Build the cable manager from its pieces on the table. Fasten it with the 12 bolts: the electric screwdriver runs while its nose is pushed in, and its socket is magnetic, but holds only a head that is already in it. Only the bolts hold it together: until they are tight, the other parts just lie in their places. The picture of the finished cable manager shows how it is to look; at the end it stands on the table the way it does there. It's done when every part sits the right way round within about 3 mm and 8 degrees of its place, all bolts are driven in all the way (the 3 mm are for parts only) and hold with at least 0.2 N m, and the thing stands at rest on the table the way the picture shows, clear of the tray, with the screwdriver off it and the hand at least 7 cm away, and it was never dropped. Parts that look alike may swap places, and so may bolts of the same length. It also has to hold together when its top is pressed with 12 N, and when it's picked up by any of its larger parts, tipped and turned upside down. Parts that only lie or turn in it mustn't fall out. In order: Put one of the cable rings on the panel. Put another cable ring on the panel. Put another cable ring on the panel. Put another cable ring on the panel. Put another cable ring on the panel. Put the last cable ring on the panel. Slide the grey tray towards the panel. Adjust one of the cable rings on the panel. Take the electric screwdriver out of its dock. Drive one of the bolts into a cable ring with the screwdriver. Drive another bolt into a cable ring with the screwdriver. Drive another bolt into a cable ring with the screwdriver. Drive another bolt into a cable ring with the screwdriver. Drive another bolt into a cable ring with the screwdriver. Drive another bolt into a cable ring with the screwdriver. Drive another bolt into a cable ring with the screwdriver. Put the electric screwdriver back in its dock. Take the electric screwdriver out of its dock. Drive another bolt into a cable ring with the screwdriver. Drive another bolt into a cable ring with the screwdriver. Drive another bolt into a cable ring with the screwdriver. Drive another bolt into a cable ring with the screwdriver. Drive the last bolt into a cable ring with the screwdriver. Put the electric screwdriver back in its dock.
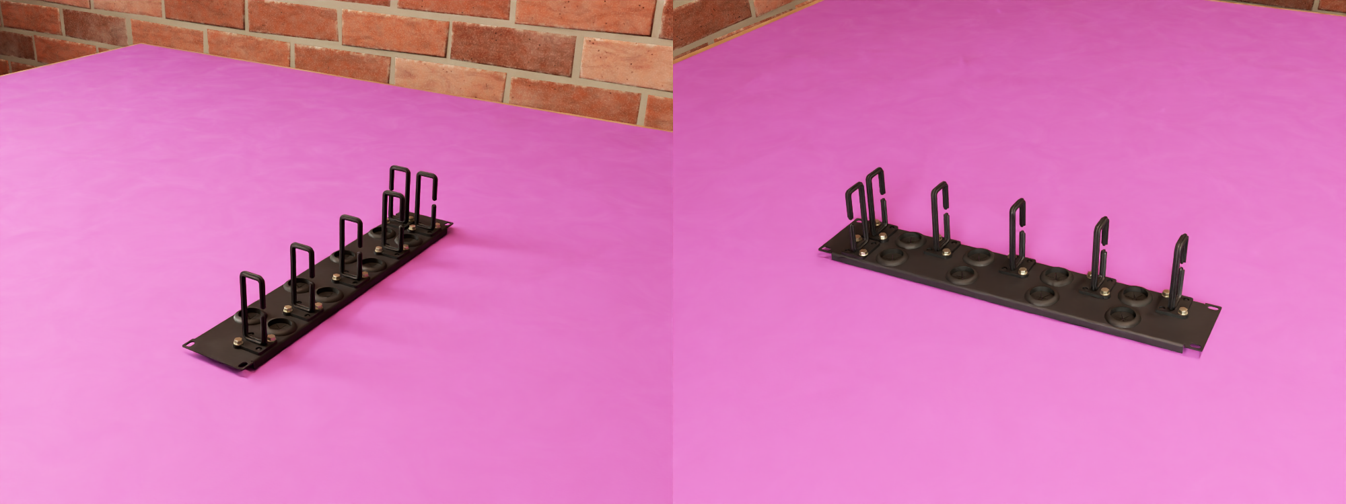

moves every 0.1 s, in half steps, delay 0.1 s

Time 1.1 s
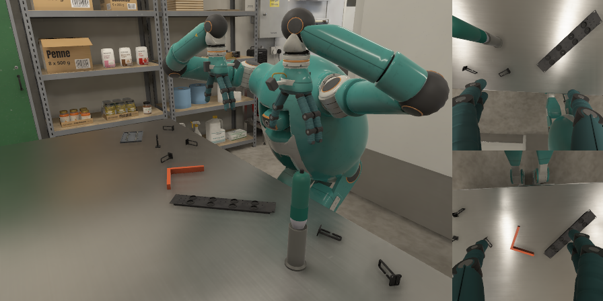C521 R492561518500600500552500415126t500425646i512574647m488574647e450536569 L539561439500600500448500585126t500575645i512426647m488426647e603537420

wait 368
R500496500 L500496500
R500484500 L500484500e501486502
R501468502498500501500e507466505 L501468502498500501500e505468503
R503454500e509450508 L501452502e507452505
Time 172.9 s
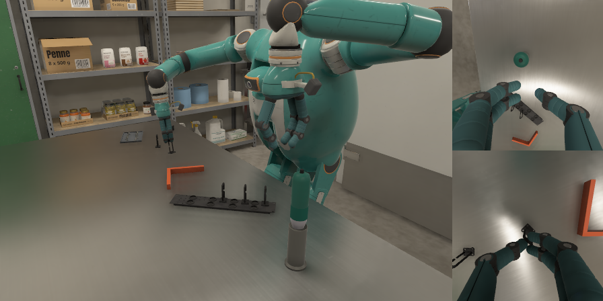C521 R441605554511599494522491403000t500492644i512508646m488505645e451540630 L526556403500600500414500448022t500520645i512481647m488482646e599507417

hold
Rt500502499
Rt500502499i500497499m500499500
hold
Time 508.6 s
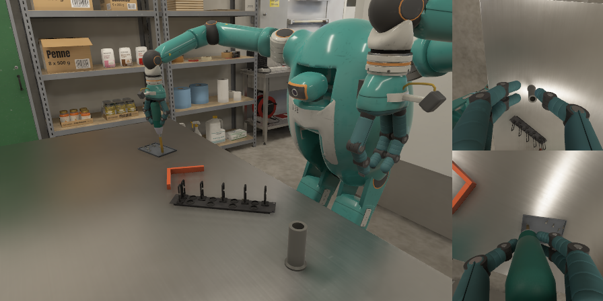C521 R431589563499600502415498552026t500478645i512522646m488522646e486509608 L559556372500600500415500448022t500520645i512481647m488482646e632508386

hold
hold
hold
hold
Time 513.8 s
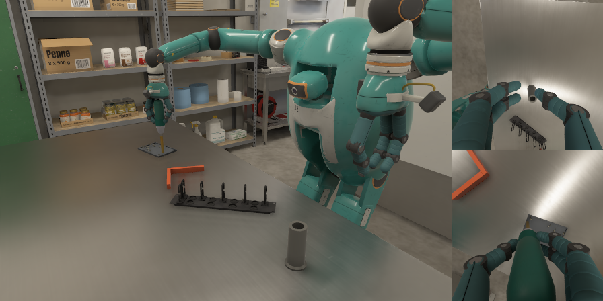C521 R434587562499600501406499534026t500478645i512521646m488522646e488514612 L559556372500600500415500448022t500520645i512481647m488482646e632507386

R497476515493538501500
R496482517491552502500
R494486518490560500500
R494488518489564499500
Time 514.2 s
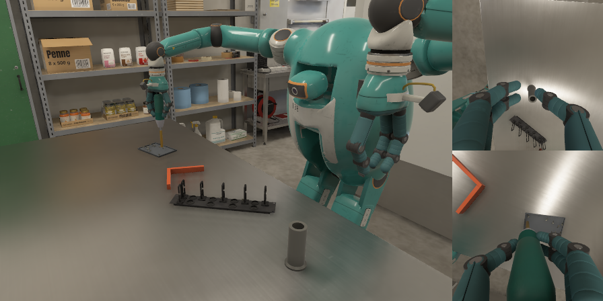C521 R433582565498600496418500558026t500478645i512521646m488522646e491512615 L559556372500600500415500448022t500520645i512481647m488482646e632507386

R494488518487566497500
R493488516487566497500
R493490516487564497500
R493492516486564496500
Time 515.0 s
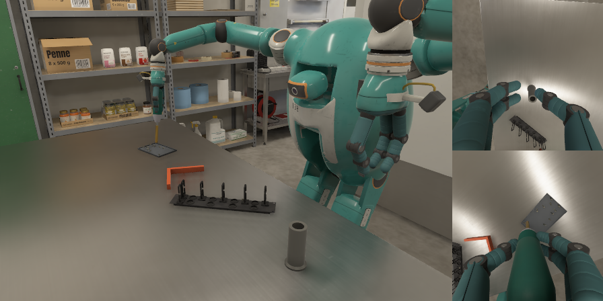C521 R430578572492598481502519598026t500478645i512521646m488522646e497507621 L559556372500600500415500448022t500520645i512481647m488482646e632507386

R496494514483564488500
R497494515483564488500
R497494515481562487500
R499496514482560484500
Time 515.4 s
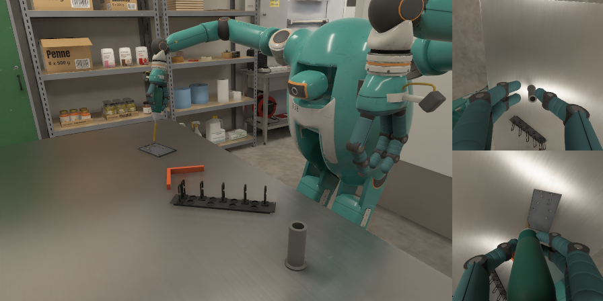C521 R429577574489596473549529583026t500478645i512521646m488522646e500505624 L559556372500600500415500448022t500520645i512481647m488482646e632507386

R499496514482560484500
R500496513482560484500
R502496512480560482500
R503498510479558481500
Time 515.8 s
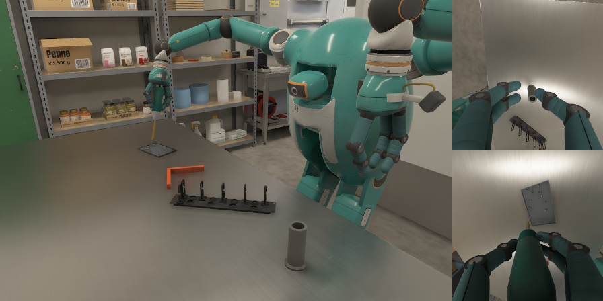C521 R428577577486592464586529543026t500478645i512521646m488522646e504503626 L559556372500600500415500448022t500520645i512481647m488482646e632507386

R503500510478558479500
R503500510477558478500
R503502510475558476500
R505502512474556475500
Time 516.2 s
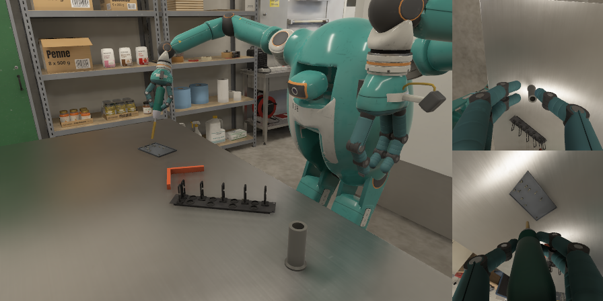C521 R429577579484589457598520503026t500478645i512521646m488522646e506502627 L559556372500600500415500448022t500520645i512481647m488482646e632507386

R505504512476556473500
R505504512476554473500
R506506511474552472500
R509508511473550470500
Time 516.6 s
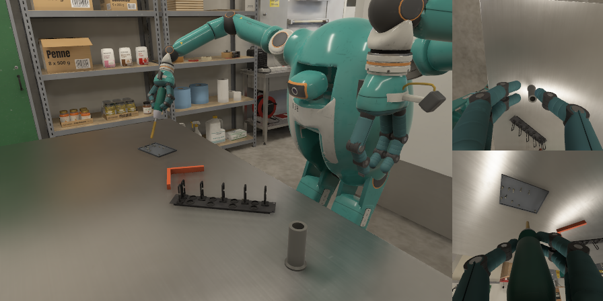C521 R429578582480583447590494457026t500478645i512521646m488522646e508500629 L559556372500600500415500448022t500520645i512481647m488482646e632507386

R512510511472550469500
R512512511472550469500
R513516513470546467500
R516518516468546467500
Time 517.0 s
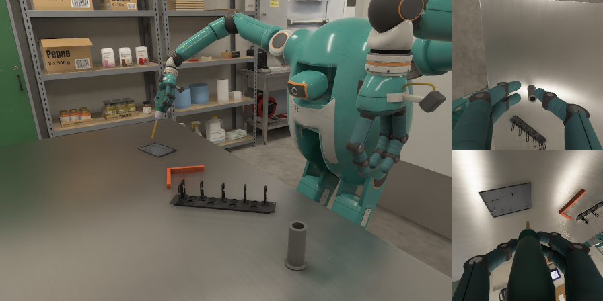C521 R431581583477576440567467434026t500478645i512521645m488522646e509499629 L559556372500600500415500448022t500520645i512481647m488482646e632507386

R517520517468544467500
R518524519466542466500i500479492
R522528521465538464500
R527534527462536464500
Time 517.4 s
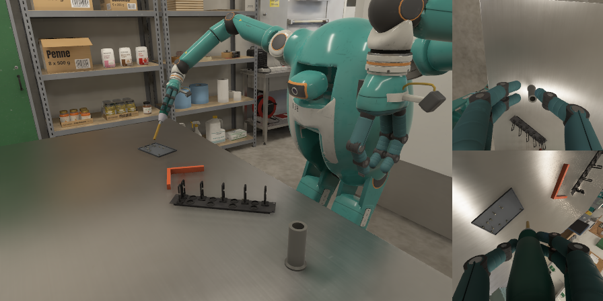C521 R434585587474567430532438429026t500478645i512521645m488522646e509501630 L559556372500600500415500448022t500520645i512481647m488482646e632507386

R529542535462532467500
R533550546462528469500e484546500
R534554547465522477500
R530556543470516486500
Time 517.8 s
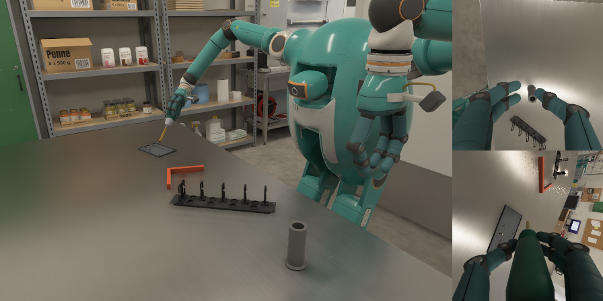C521 R441594594471553420497416446026t500478645i512521645m488521646e507508631 L559556372500600500415500448022t500520645i512481647m488482646e632507386

R522544533478510492500
R516542523488504495500
R508526509496502498500
R503516500e492514494
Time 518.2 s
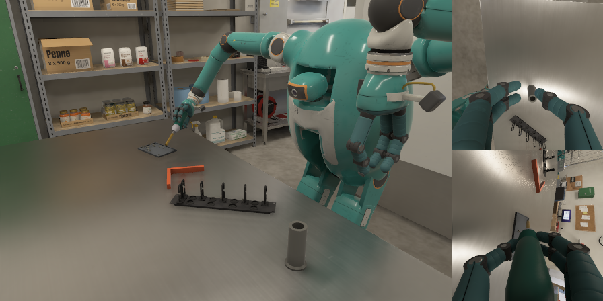C521 R446606602468541414486409461026t500478645i512521645m488521646e505523631 L559556372500600500415500448022t500520645i512481647m488482646e632508386

R500506497500500500500
R497498497
hold
Ri500480492
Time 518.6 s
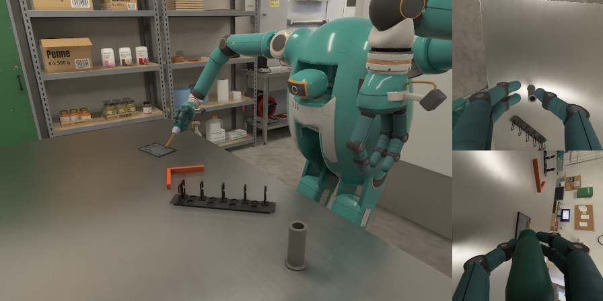C521 R446607602468541414486409462026t500478645i512521645m488521646e504523630 L559556372500600500415500448022t500520645i512481647m488482646e632507386

hold
hold
hold
hold
hold
R500498500
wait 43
R500494500
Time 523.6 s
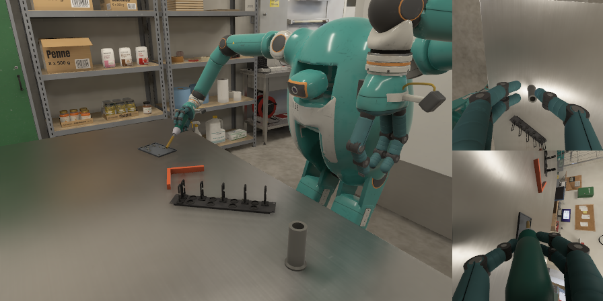C521 R446607602468541414486409462026t500478645i512521645m488521646e504523630 L559556372500600500415500448022t500520645i512481647m488482646e632507386

R502486499501500502500
R498474494508496506500
R495464491517490514500
R491456486528482524500
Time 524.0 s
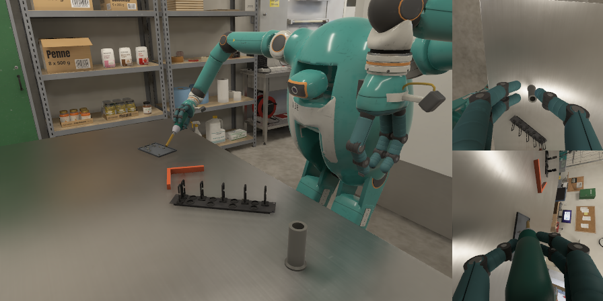C521 R446604601469543416490410458026t500478645i512521645m488521646e505520630 L559556372500600500415500448022t500520645i512481647m488482646e632507386

R489450480537474529500
R487450475542468532500
R486450470543464537500
R483456467543462537500
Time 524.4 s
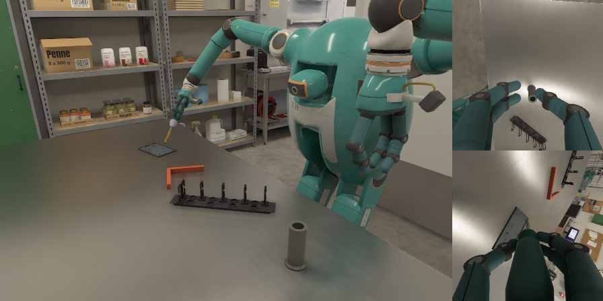C521 R443593595474561425524429433026t500478645i512521645m488521646e510503631 L559556372500600500415500448022t500520645i512481647m488482646e632507386

R484458464541460534500
R487460462540456532500
R488462460540456529500
R490464459537454526500
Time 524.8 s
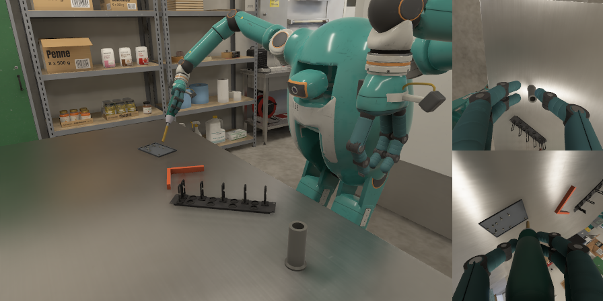C521 R440585587478576439560461430026t500478645i512521645m488521646e513496631 L559556372500600500415500448022t500520645i512481647m488482646e632507386

R491466458534452526500
R491472461533448525500
R491476458532448523500
R490478456531446521500
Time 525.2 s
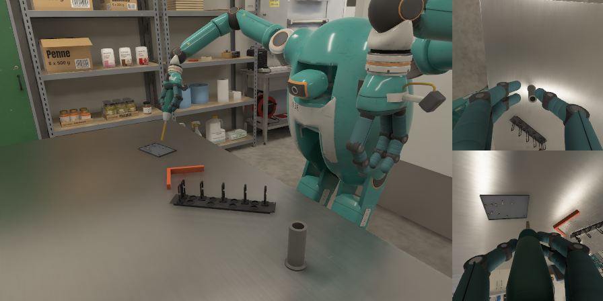C521 R438579579484586452588490453026t500478645i512521645m488521646e511496630 L559556372500600500415500448022t500520645i512481647m488482646e632507386

R490478456529446520500
R491478458528444516500
R493480459527444514500i500480493
R492484462524442514500
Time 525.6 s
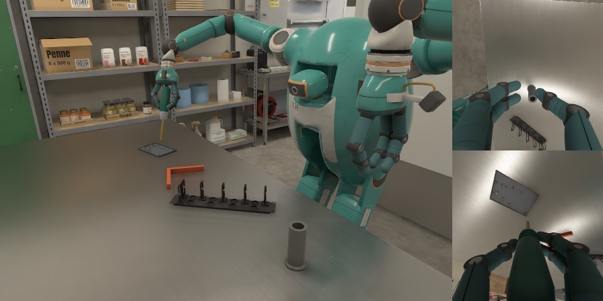C521 R436575570490594466599508492026t500478645i512521645m488521646e505501627 L559556372500600500415500448022t500520645i512481647m488482646e632507386

R494486464521440513500
R493488467522440511500
R492492468522440511500i500480492
R490496469520436509500
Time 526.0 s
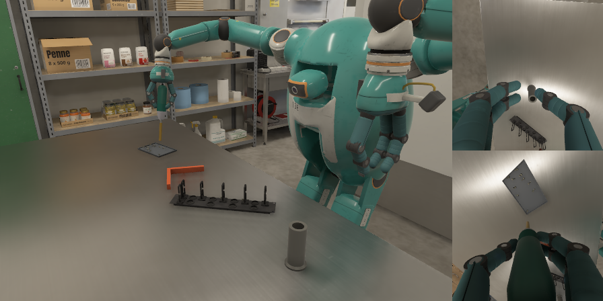C521 R435573564493597477594514532026t500478645i512521646m488521646e499506623 L559556372500600500415500448022t500520645i512481647m488482646e632507386

R491498474518434506500
R491502479517434504500
R490508485517434504500
R490512488514432504500
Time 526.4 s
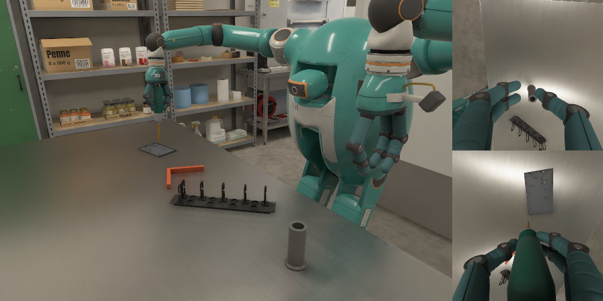C521 R433574559498599488566511574026t500478645i512521646m488521646e492511616 L559556372500600500415500448022t500520645i512481647m488482646e632507386

R489514493513432503500
R488518502511434501500
R489520506510436500500e485508481
R495524509507446499500
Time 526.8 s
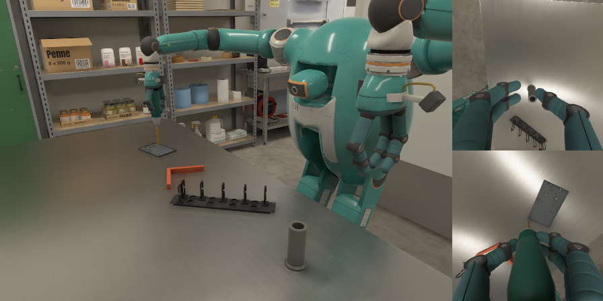C521 R431578558500600496522504597026t500478645i512521646m488521646e487515610 L559556372500600500415500448022t500520645i512481647m488482646e632507386

R502528509504458499500
R508524506503476500500
R513524503503488500500
R511518501
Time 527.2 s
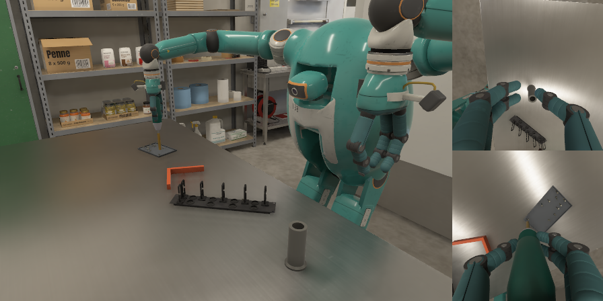C521 R431584560501600500496500600026t500478645i512521646m488521646e486517609 L559555372500600500415500448022t500520645i512481647m488482646e632507386

R508510501
R506504501
hold
hold
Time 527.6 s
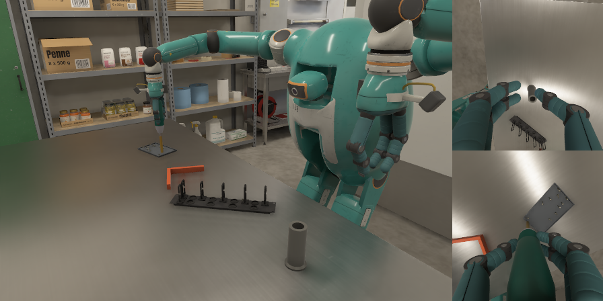C521 R433587560501600500495500600026t500478645i512521646m488521646e487518610 L559556372500600500415500448022t500520645i512481647m488482646e632507386

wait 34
R497500500
R493502501
R490506500
R487508500501500502500
R489510499
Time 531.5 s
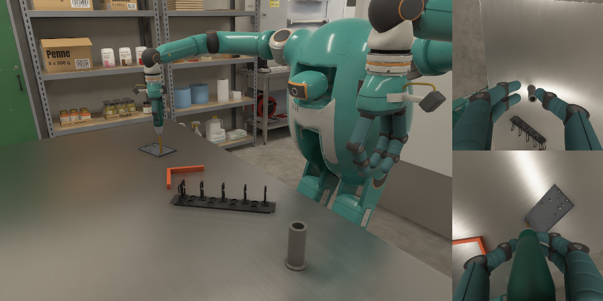C521 R431588560501600500495500600026t500478645i512521646m488521646e486519609 L559556372500600500415500448022t500520645i512481647m488482646e632507386

R496508498
R499508498
hold
R500500500
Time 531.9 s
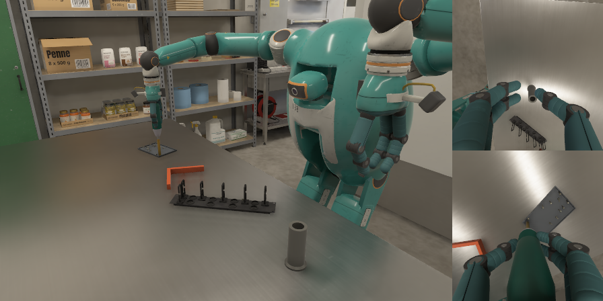C521 R430590560501600501495499600026t500478645i512521646m488521646e485520608 L559556372500600500415500448022t500520645i512481647m488482646e632507386

R501502502
R502502506500502500500
R505504512502504499500
R506504513
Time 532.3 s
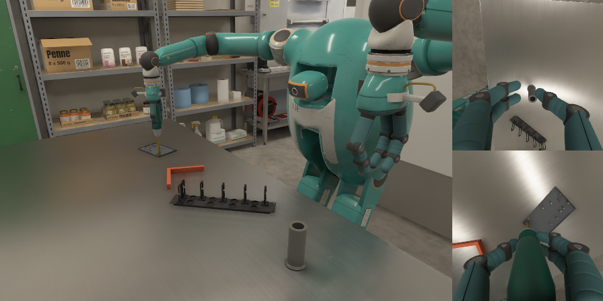C521 R430590560500600501496499600026t500478645i512521646m488521646e486520608 L559556372500600500415500448022t500520645i512481647m488482646e632507386

R506502513500502500500
hold
hold
hold
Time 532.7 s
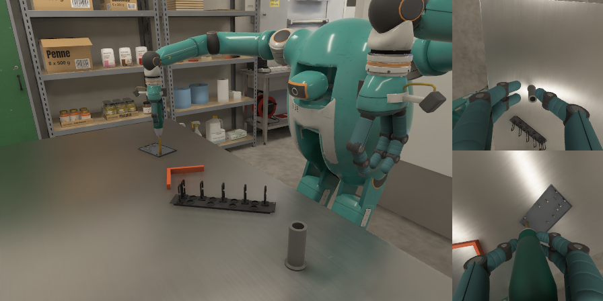C521 R431590562500600501497499600026t500478644i512521646m488521646e487519610 L559556372500600500415500448022t500520645i512481647m488482646e632507386

hold
Re501518502
hold
R501502502
hold
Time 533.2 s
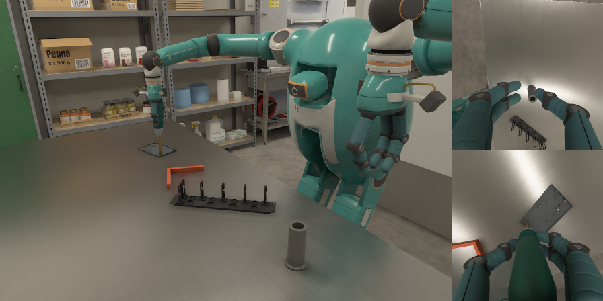C521 R431590562500600501497499600026t500478644i512521646m488521646e487521610 L559556372500600500415500448022t500520645i512481647m488482646e632507386

hold
hold
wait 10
R498498501
R498494501
